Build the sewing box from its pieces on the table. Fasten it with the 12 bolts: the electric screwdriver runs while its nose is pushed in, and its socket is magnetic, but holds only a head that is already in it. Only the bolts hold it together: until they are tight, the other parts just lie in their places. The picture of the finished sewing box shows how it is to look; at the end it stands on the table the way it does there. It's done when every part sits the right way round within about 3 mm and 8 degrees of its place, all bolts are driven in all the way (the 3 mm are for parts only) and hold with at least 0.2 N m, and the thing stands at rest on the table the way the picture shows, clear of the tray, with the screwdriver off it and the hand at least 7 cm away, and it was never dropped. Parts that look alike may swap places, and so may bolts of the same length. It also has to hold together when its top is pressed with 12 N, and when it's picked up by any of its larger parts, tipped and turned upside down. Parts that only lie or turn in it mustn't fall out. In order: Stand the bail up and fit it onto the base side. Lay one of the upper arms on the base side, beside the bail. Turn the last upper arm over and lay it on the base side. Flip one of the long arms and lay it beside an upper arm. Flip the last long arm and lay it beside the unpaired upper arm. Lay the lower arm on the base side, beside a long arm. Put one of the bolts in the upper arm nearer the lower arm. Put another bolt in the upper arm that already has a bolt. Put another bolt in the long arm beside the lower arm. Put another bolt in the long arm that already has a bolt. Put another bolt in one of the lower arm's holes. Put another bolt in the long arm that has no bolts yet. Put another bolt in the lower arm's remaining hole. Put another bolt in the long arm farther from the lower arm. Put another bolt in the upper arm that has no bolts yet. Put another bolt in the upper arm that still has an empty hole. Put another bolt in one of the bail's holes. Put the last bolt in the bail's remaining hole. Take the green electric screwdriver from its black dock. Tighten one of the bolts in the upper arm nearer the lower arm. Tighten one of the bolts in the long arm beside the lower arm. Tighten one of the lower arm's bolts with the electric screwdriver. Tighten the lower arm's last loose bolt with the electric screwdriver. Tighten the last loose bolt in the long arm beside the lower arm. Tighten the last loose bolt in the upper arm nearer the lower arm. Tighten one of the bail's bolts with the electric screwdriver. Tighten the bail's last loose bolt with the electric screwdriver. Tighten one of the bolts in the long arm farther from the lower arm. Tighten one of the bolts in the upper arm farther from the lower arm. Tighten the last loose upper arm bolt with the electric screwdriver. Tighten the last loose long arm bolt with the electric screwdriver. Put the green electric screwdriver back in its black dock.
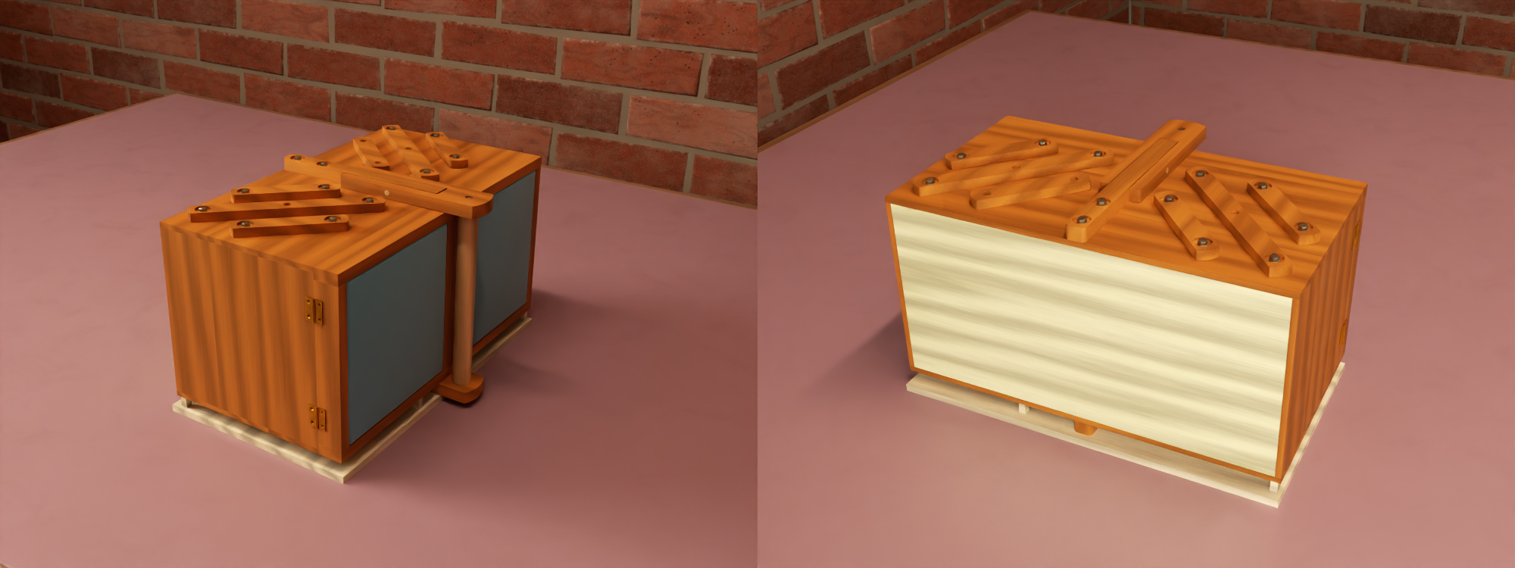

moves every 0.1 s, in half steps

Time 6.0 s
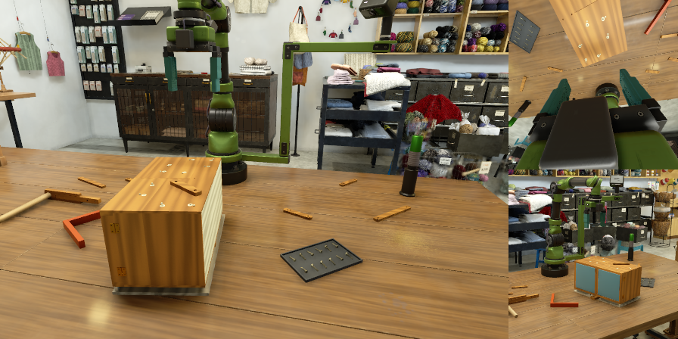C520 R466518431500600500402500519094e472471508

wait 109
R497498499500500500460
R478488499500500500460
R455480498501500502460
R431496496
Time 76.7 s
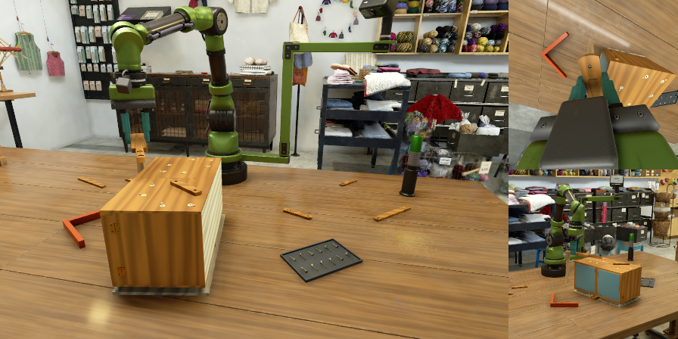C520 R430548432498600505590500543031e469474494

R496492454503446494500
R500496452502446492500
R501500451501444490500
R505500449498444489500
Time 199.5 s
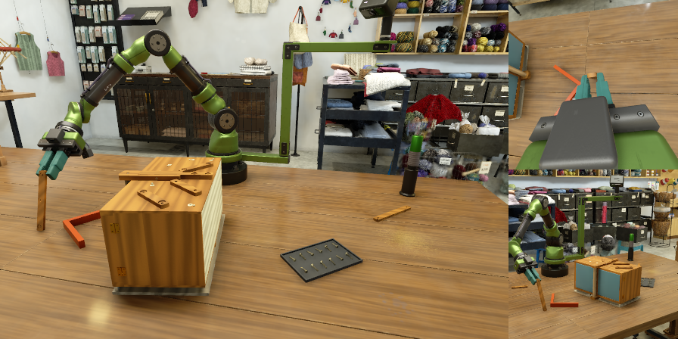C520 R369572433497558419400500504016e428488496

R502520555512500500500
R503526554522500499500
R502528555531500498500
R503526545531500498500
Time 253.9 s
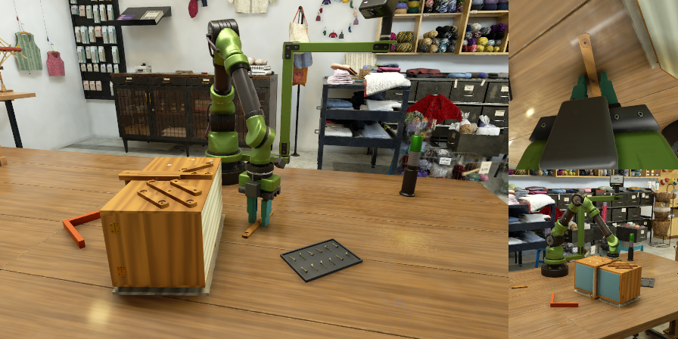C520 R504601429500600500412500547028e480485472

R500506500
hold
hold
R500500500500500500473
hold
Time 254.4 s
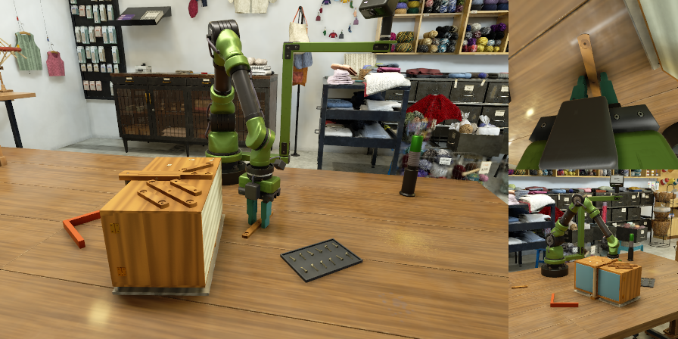C520 R504602429500600500412500547028e480485472

hold
hold
hold
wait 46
R500498500
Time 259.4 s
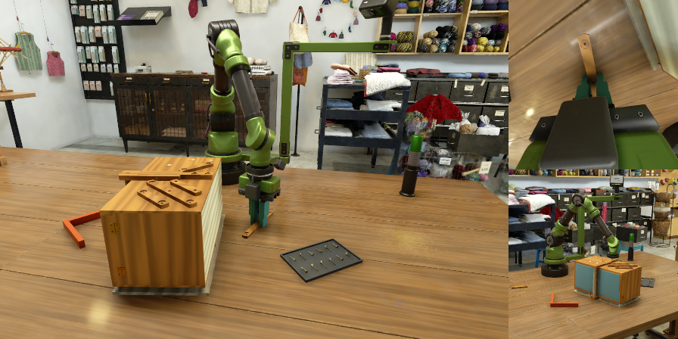C520 R504602429500600500412500547015e480485472

R503474501500498500500
R505442501
R508414498500494500500
R507398496500488500500
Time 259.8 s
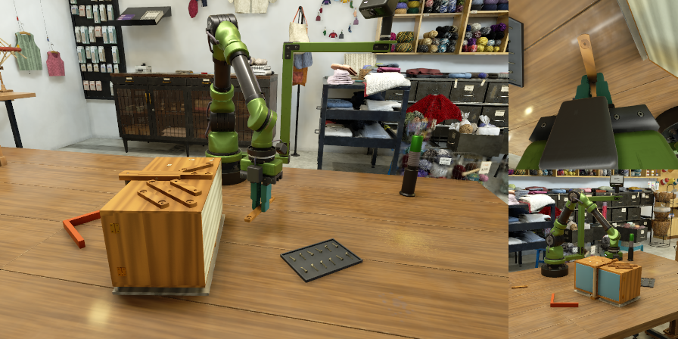C520 R506588428500600500410500544015e479481479

R504392495502478499500
R500392496502470499500
R493398492501464497500
R491408489502458496500
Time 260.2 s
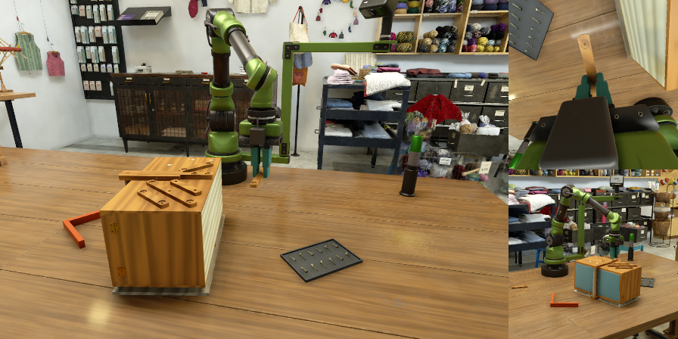C520 R505565427502600500402502522015e476475490

R487422489503452498500
R483434491501450497500
R481444490501450497500
R478452490501448497500
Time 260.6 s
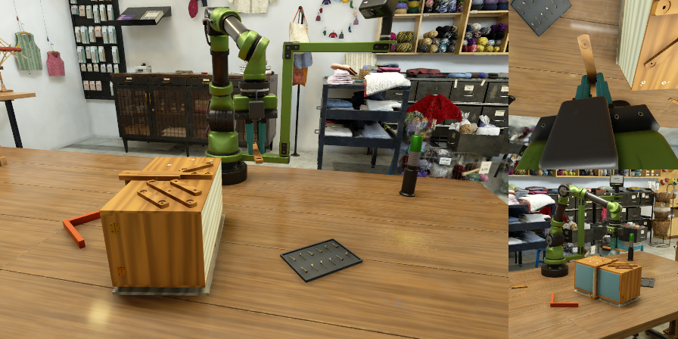C520 R501551425503600502401503485015e474474494

R476460491499446498500
R475464489498446497500
R473468490498446497500
R472474491499444498500
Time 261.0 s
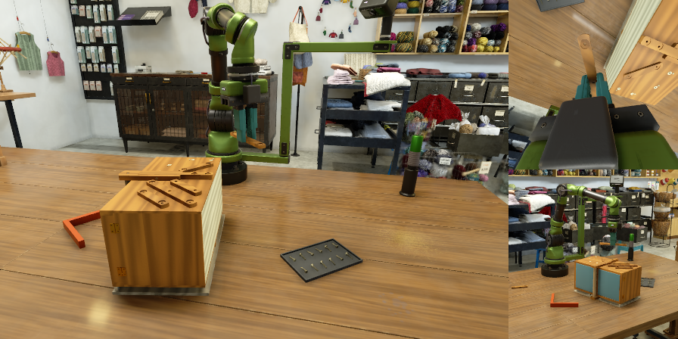C520 R496543423505600502415505447015e473473495

R470478492497444499500
R468480493496444498500
R465484492496442498500
R465488495497442499500
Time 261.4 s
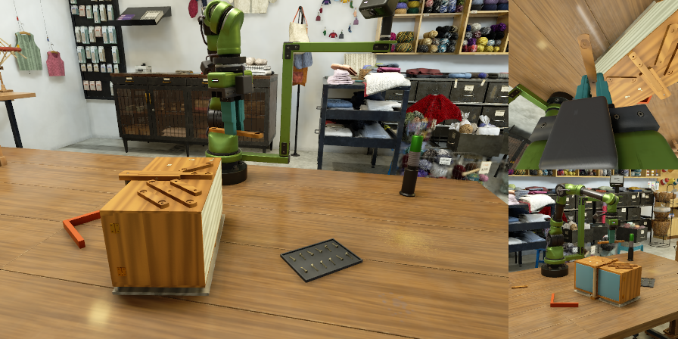C520 R490540421505600502441505420015e471473496

R463494496497442502500
R463496496496442500500
R464500498497442499500
R462504499498442501500
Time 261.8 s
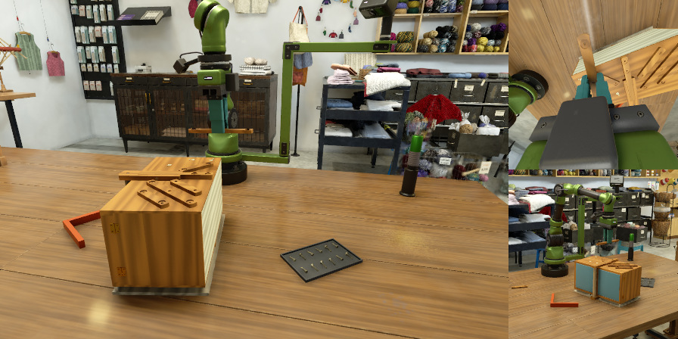C520 R481539421504600501485502401015e470473497

R459508501497442502500
R458510503497442502500
R460514502497442502500
R461520504499442503500
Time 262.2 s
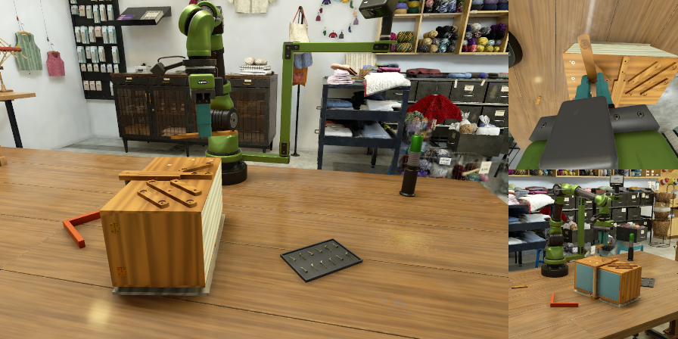C520 R472542421502600500528500404015e468473498

R459528505499444503500
R462534506498446504500
R467542507498454504500
R473548506499462503500
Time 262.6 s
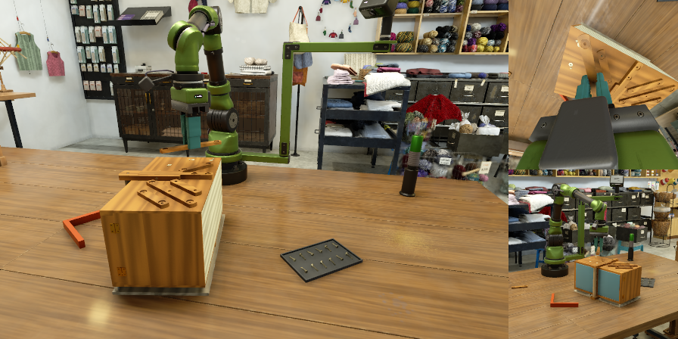C520 R464550423500600500561500421015e467473498

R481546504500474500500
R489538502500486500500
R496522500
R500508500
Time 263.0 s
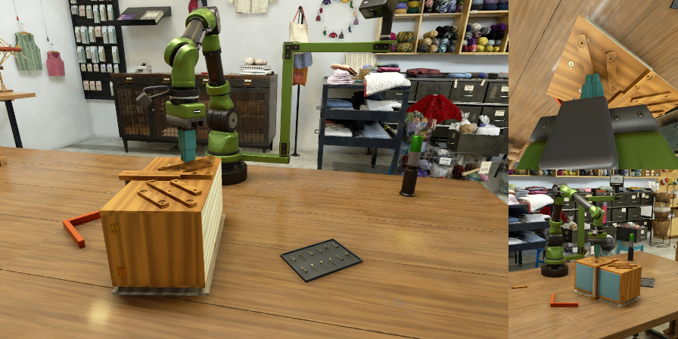C520 R462556423500600500568500427000e465474496

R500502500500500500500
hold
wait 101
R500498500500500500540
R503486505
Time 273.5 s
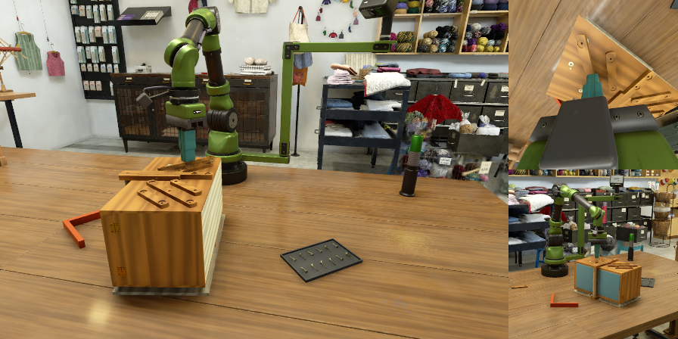C520 R462556423500600500568500427000e465474496

R505468509500498500500
R508468514500496500500
R510480517500496500500
R508492514
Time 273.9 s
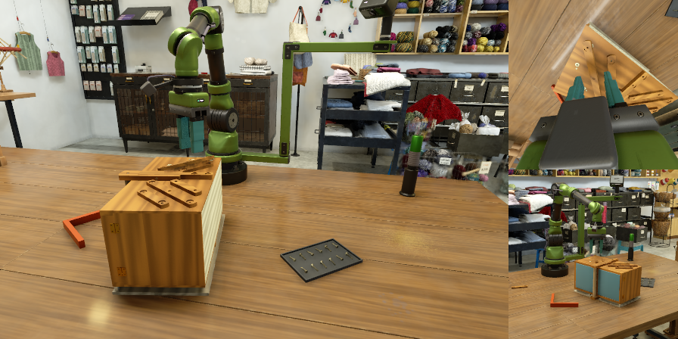C520 R464551426500600500570500429040e468472501

hold
R501500502
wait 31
R500500500500498500483
hold
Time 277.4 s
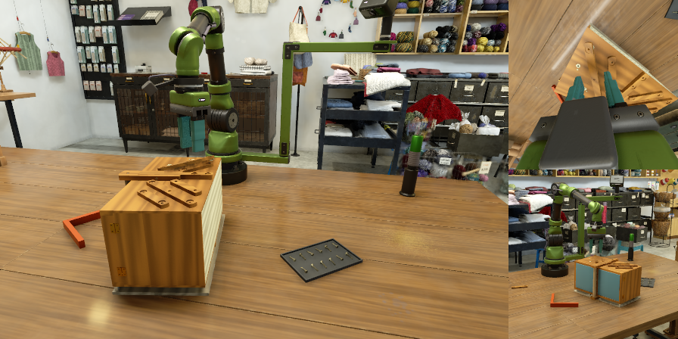C520 R464551427500600500570500429040e468472501

R500500500500500500500
hold
hold
hold
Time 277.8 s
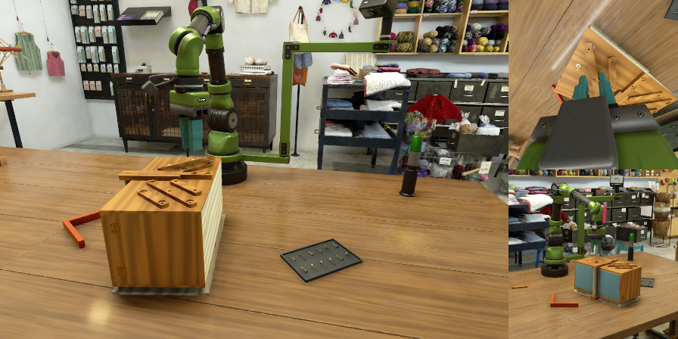C520 R464551427500600500570500429023e468472501

R500502500
R500506500
R500512500
R500520500
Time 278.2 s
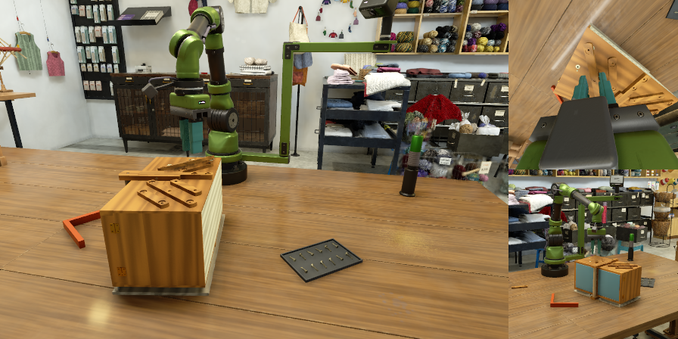C520 R464553427500600500570500429023e468472501

R500522500
R500522500
R500518500
R500514500
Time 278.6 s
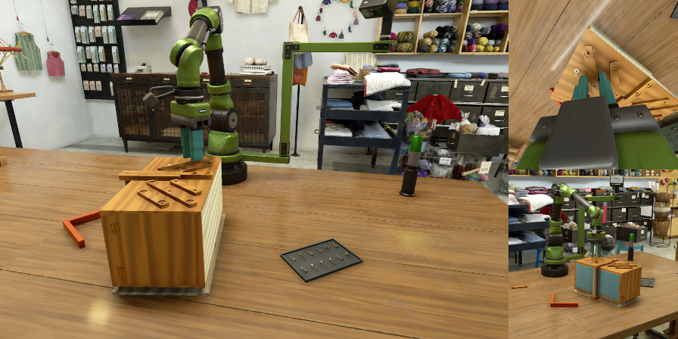C520 R464557427500600500570500429023e467473500

R500512500
R500508500
R500506500
hold
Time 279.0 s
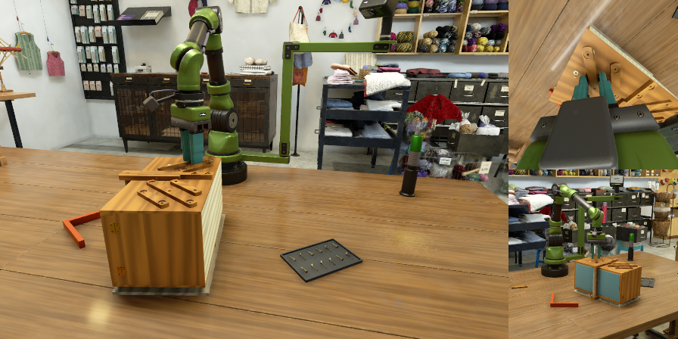C520 R464558426500600500570500429023e467473499

hold
R500498500500500500477
hold
hold
hold
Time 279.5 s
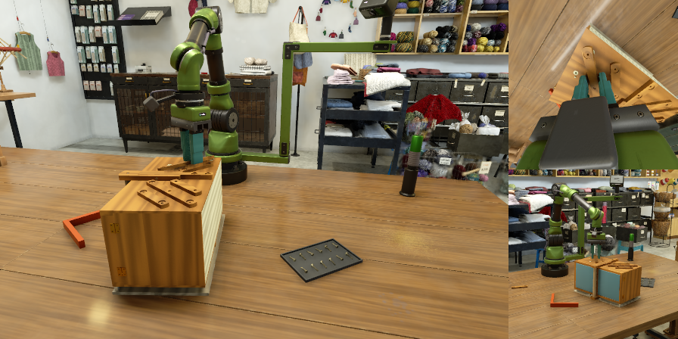C520 R464558426500600500570500429017e467473499

hold
hold
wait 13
R500496500
R500494500
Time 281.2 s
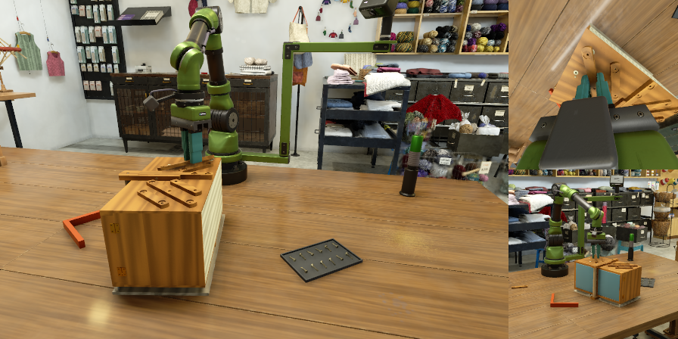C520 R464558426500600500570500429016e467473499

hold
R504500495500502500500
R508502493502504499500
R507502496
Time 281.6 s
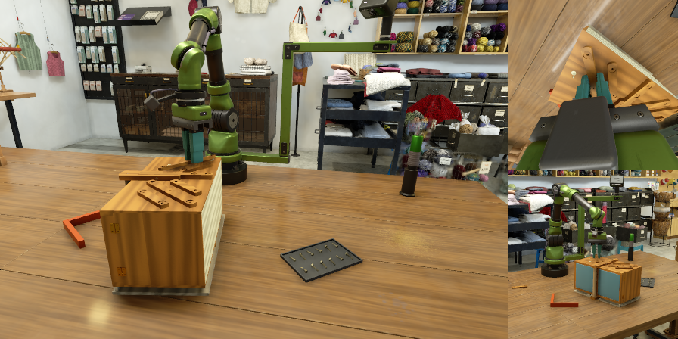C520 R465558426500600501569500428016e467473498

hold
hold
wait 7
R500504500
R500508500
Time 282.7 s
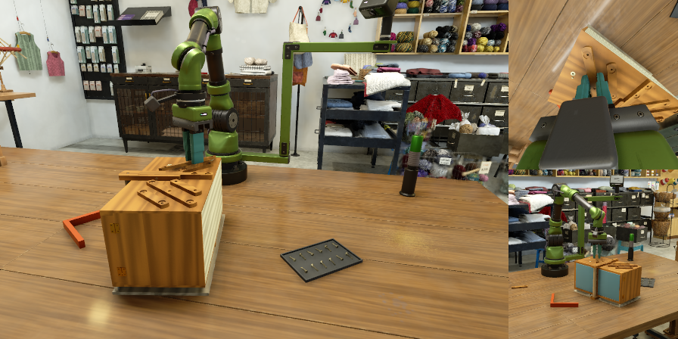C520 R466558426500600500569500428016e467473498

R500508500
R500508500
R500506500500502500500
hold
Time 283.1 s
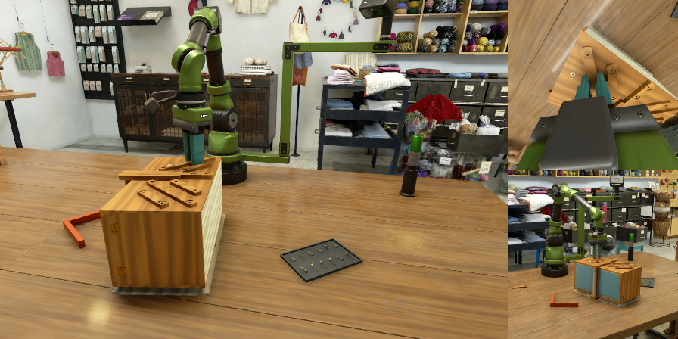C520 R466559426500600501569500428015e466473498

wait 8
R500502500500500500514
R500500500500500500509
hold
hold
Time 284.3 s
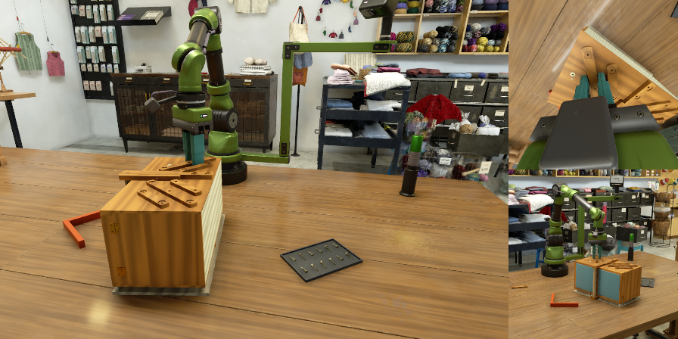C520 R466559426500600501569500428026e466473498

hold
R500490500
R500476500
R500468500
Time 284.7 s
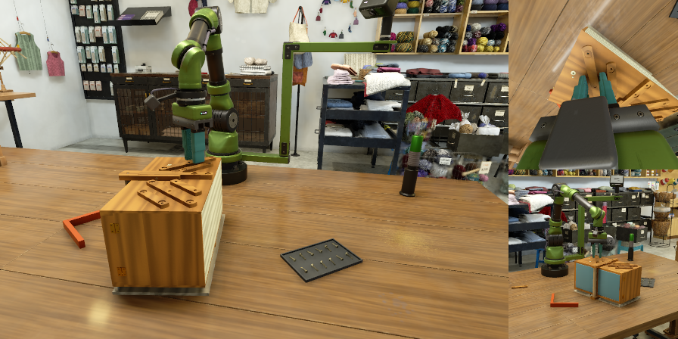C520 R466557426500600501569500428024e467473498

R500468500
R500478500
hold
hold
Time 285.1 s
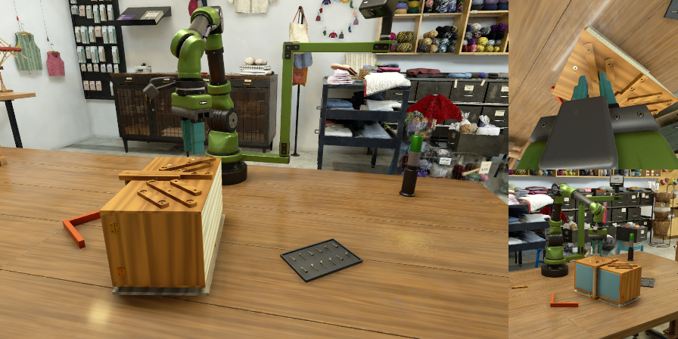C520 R466552426500600501569500428024e468473500

hold
R500500500
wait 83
R500498500498500501516
R500494500
R500494500498500501500
R500496500
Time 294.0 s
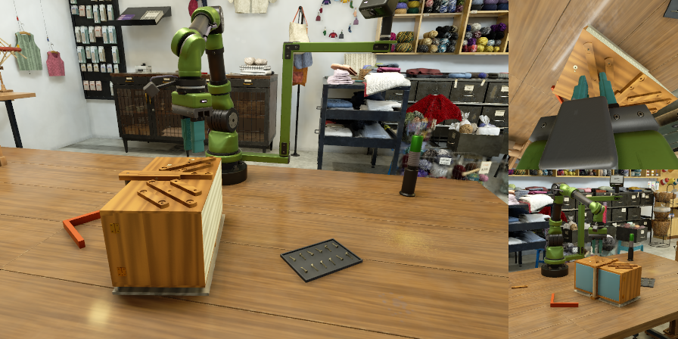C520 R466551426499600500569500428028e468472501

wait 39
R500500500500500500483
hold
hold
hold
hold
hold
hold
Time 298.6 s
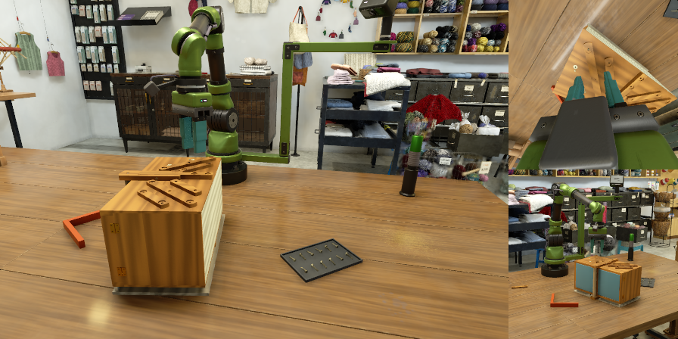C520 R466551426499600499569500428033e468472501

hold
hold
hold
R500502500
R502508499
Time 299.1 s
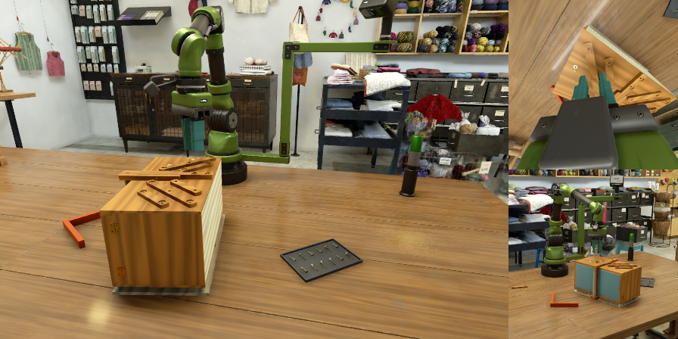C520 R466551426499600499569500428023e468472501

R502514499
R500520500
R500522500
R500522500
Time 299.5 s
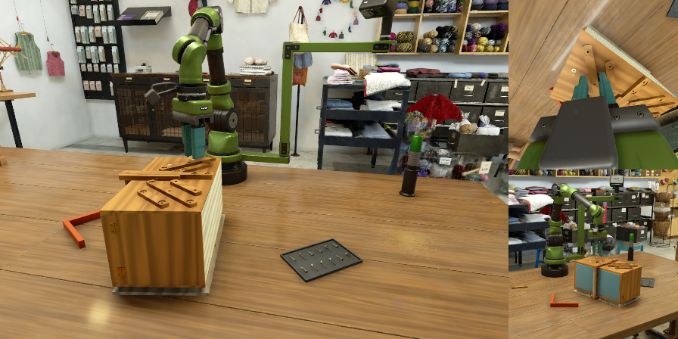C520 R466555426499600500569500428023e467473499

R500518500
R500514500
R500510500
R500508500
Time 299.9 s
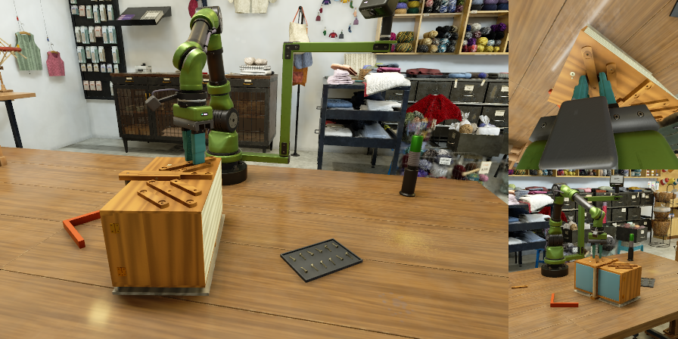C520 R466558426499600499569500428023e467473498

hold
R500502500
R500500500500500500477
hold
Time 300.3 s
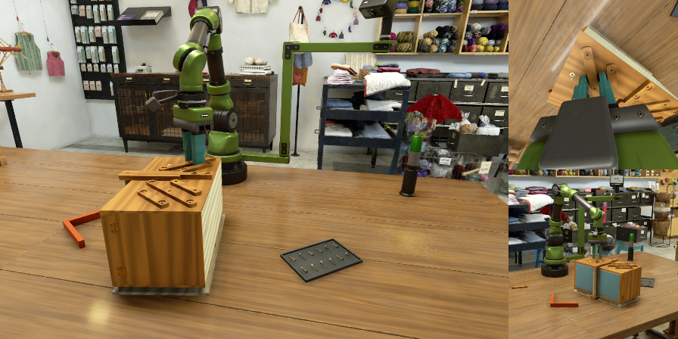C520 R466559426499600499569500428023e467473498

hold
hold
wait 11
R500500500498500501500
R500498500
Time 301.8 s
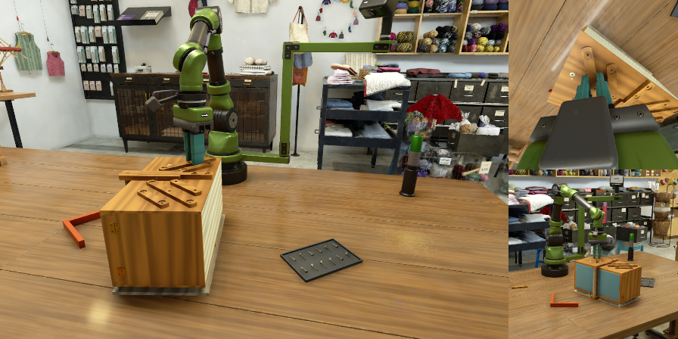C520 R466559425499600499569500428015e467473498

R500498500498500501500
R500498500499500503500
hold
R500500500502502499500
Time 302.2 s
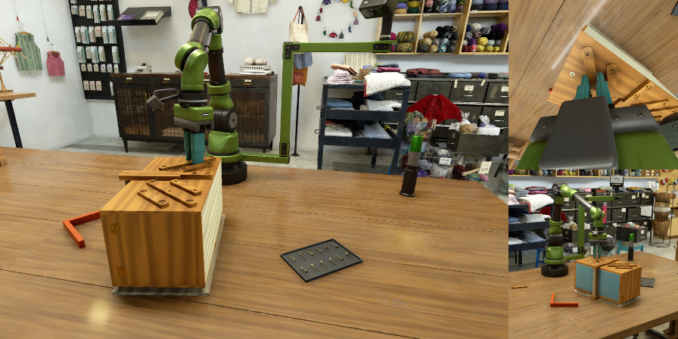C520 R466558425498600498569500428015e467473499

hold
hold
hold
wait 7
R498500501501500497500
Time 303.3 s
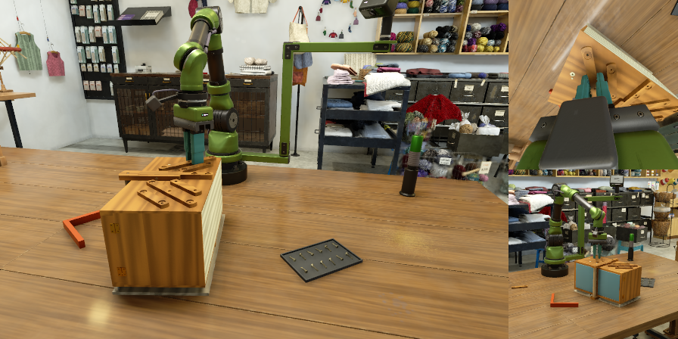C520 R466558426499600499569500427015e467473498

R498502501502500496500
R500504500
R500504500
R500504500
R500504500
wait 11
R500502500500500500514
R500500500500500500509
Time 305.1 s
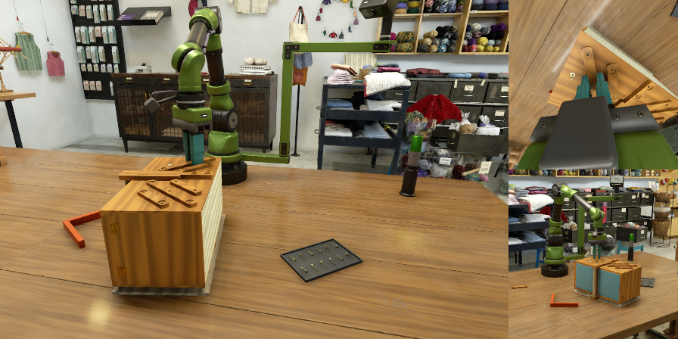C520 R466559426500600500569500427015e467473498

hold
hold
R500498500
R500484500
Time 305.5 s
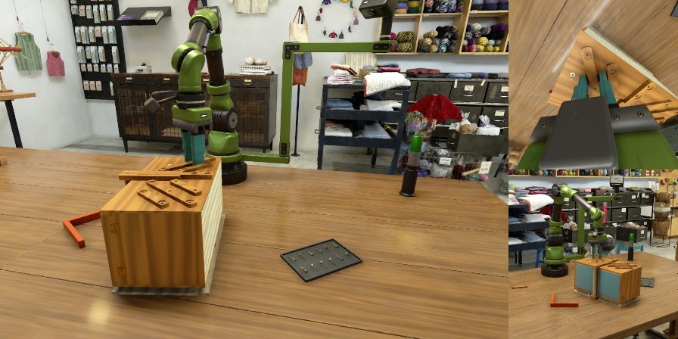C520 R466559426500600500569500427024e467473498

R500472500
R500468500
R500472500
R500484500
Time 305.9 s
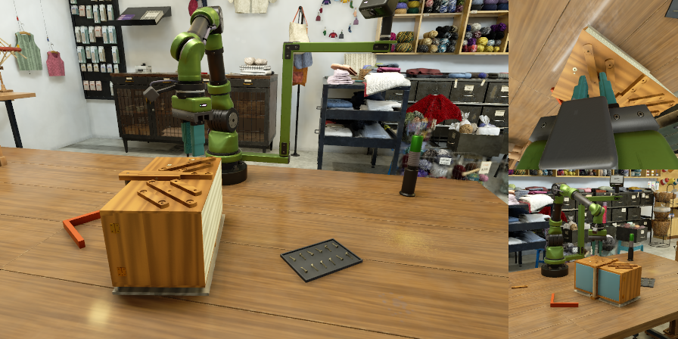C520 R466553426500600500569500427024e468473500

hold
hold
R500500500
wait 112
R492492502500502500526
R473476506500508500500
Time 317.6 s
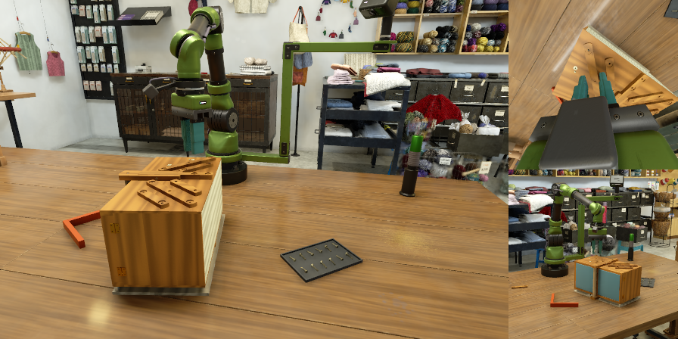C520 R465552426500600500569500427024e468472500

R447472512500516500500
R422484522500526500500
R407498531500532500500
R404506537500534500500
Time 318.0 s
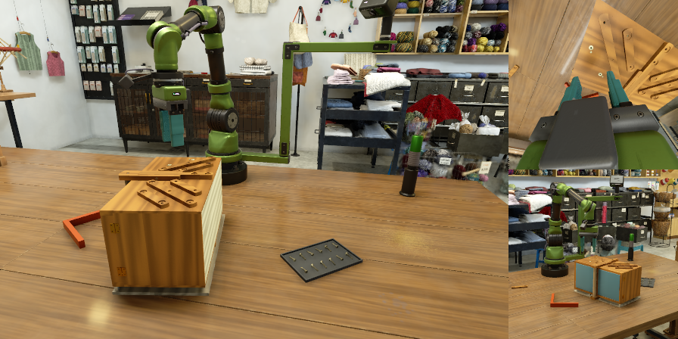C520 R450548430501600500554500416050e467472504

R407510542500532500500
R412516548500530500500
R415522554501530502500
R418524559501530502500
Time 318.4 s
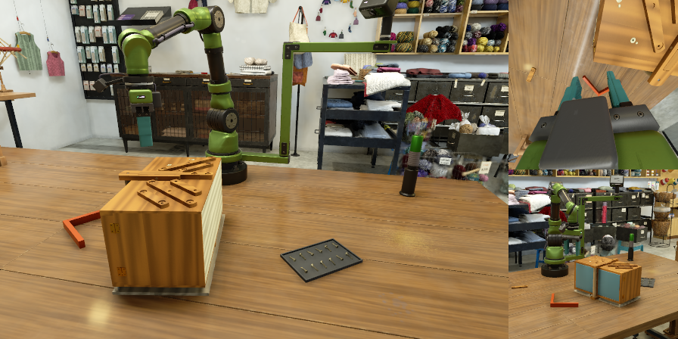C520 R430551440501600500533500406050e466472506

R423524563500530500500
R430528566500530500500
R433530571501528502500
R436532574501528502500
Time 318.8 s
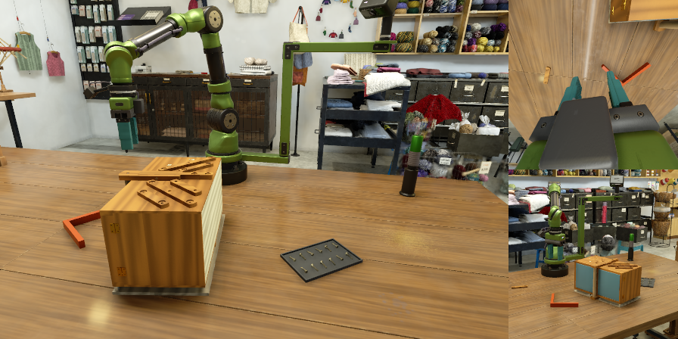C520 R415557455501600500512500401050e464472508

R443532577500530500500
R449534580500530500500
R455538582501530502500
R460540583503530501500
